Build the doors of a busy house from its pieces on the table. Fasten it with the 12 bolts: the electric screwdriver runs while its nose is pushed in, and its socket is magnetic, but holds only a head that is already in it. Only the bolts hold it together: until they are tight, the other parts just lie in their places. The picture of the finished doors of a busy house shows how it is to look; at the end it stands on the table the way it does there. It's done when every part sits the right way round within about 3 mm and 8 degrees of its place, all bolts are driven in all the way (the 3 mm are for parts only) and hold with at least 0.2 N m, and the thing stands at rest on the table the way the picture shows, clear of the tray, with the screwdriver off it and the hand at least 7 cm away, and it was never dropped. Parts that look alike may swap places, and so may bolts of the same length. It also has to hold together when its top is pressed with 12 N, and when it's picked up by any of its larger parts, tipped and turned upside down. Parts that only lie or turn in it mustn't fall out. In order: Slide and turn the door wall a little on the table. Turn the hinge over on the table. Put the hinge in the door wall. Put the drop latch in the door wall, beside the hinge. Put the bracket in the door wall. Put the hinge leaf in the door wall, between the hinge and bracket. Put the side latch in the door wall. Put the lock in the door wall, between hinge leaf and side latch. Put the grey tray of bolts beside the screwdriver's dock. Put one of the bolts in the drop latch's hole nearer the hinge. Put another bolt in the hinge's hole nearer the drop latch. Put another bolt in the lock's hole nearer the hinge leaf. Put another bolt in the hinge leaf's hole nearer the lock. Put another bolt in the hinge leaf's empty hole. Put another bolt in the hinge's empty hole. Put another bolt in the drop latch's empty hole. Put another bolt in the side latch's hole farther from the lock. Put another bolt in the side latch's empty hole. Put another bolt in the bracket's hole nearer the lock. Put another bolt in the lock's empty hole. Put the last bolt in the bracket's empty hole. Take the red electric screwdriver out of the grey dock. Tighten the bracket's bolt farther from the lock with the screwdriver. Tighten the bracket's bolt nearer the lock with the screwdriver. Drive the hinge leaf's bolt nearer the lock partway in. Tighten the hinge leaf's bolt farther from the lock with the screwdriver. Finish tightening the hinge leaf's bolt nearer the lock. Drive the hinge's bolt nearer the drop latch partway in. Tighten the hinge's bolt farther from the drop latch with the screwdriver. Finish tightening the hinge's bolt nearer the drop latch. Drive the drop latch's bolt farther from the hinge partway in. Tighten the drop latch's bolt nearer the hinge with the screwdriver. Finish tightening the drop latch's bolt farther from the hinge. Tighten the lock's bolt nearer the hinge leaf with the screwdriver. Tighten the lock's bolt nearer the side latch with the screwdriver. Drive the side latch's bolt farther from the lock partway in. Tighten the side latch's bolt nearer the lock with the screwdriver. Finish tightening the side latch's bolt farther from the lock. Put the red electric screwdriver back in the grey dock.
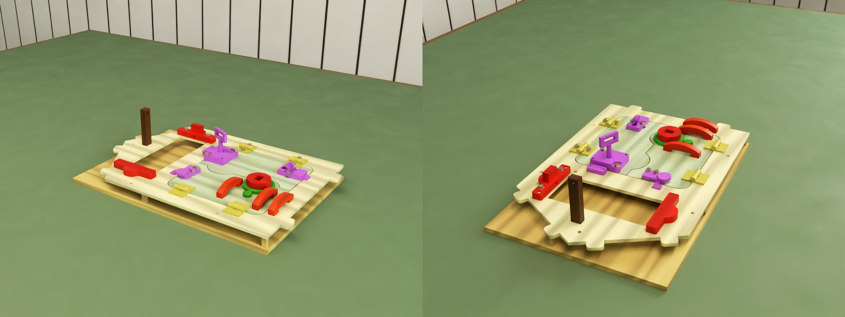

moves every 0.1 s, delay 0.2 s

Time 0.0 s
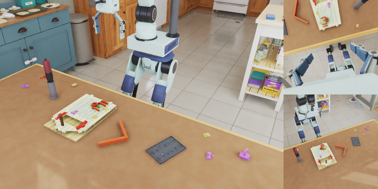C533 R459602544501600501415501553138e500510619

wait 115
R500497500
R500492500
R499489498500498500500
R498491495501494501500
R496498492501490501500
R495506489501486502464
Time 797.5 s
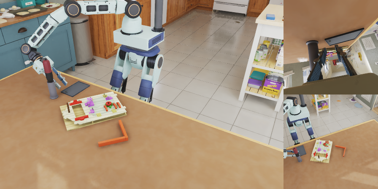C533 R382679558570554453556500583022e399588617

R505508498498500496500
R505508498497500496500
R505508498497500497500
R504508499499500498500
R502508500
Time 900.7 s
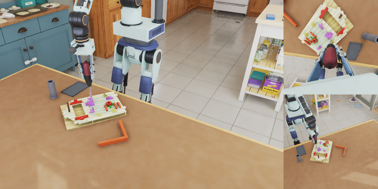C533 R431646525504600502401503513034e452521589

hold
hold
hold
hold
hold
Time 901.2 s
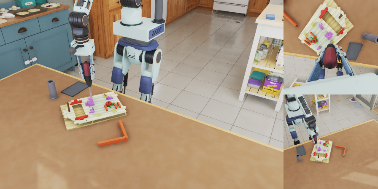C533 R431646525504600502401503513034e452521588

hold
hold
hold
R501495501500499501500
R501474500500496501500
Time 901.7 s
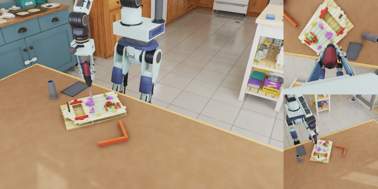C533 R431646525504600502401503513034e452521588

R501460500500495500500
R501469500
R501491500500499500500
hold
R500499500
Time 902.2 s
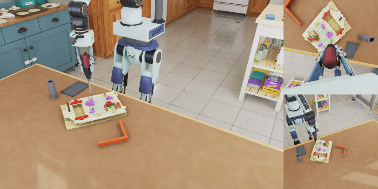C533 R431635526503600502400503508034e454516593

hold
hold
hold
hold
hold
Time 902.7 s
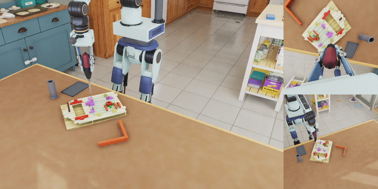C533 R431635525503600502400503508034e454516593

hold
hold
hold
hold
hold
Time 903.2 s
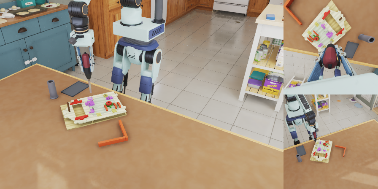C533 R431635525503600502400503508034e454516593

hold
hold
hold
hold
hold
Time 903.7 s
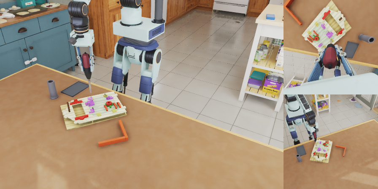C533 R431635525503600502400503508034e454516593

hold
hold
hold
hold
hold
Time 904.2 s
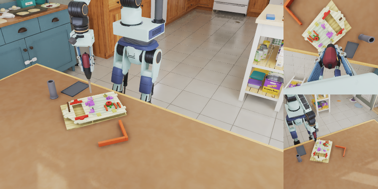C533 R431635525503600502400503508034e454516593

hold
hold
hold
hold
hold
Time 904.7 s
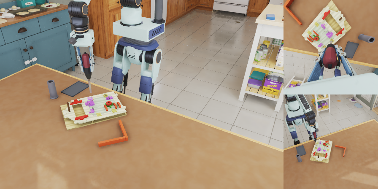C533 R431635525503600502400503508034e454516593

hold
hold
hold
hold
hold
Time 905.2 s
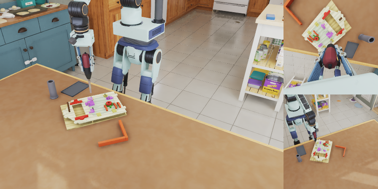C533 R431635525503600502400503508034e454516593

hold
hold
hold
hold
hold
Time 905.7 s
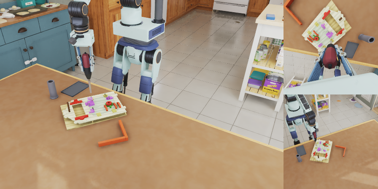C533 R431635525503600502400503508034e454516593

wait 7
R500499501
R501502501501501501500
R503504501502501503500
R506507501503502506500
R506509502504503507500
R506510502504502506500
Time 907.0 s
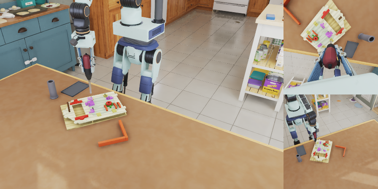C533 R432637526500600504400499509034e455516592

R504510501503502505500
R502509501
R502507500501501501500
hold
hold
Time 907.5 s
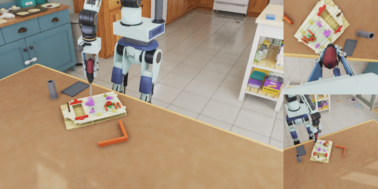C533 R434643526491599510401490513034e461519586

hold
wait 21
R500500501
R500502501
R500504500
R500504500
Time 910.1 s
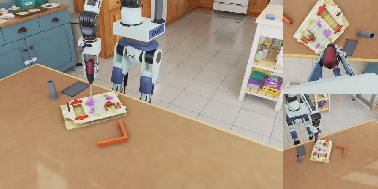C533 R434644527491599510401490513034e462520586

R501503500
R500503501
R500503500
R500503500
hold
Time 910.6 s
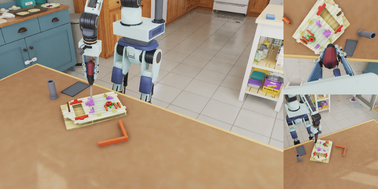C533 R435646526490599510401489513034e462521585

hold
R500503501
hold
hold
R498503501499500499500
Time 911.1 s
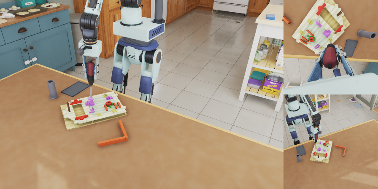C533 R435646526490599510401489513034e462521584

R496503503498500497500
R493502505496500495500
R492502506496500494500
R492503506496500493500
R492503505497500494500
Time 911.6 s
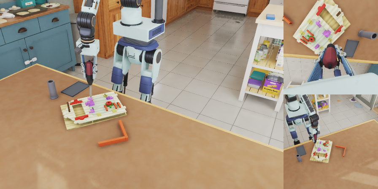C533 R432646528495600507401494513034e459520586

R494503504497500495500
R496503503
hold
R500503500
hold
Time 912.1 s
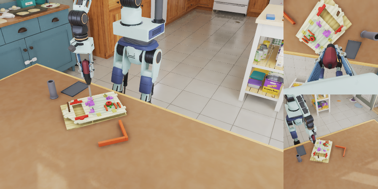C533 R429646530504600502401503513034e451519591

hold
hold
hold
hold
hold
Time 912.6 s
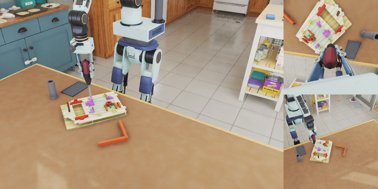C533 R429646530504600502401503513034e451519591

hold
hold
hold
hold
R500504501
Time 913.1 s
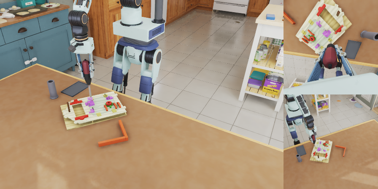C533 R429646530503600502401503513034e451519591

hold
hold
hold
R500504500
hold
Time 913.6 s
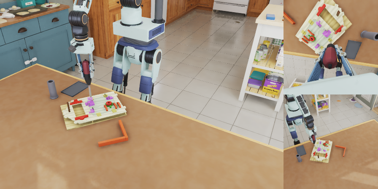C533 R429646530503600502401503513034e451519591

hold
hold
hold
R500504501
hold
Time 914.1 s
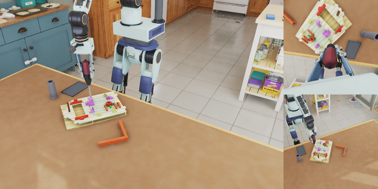C533 R429647530503600502401503513034e451519591

hold
hold
R500504500
hold
hold
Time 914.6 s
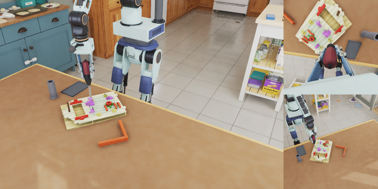C533 R429647530503600502401503513034e451519591

hold
hold
hold
R500504501
hold
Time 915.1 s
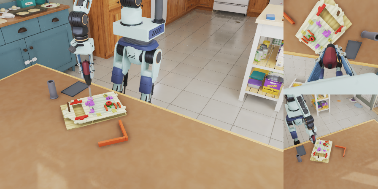C533 R429647530503600502401503513034e451520591

hold
R500504500
hold
hold
hold
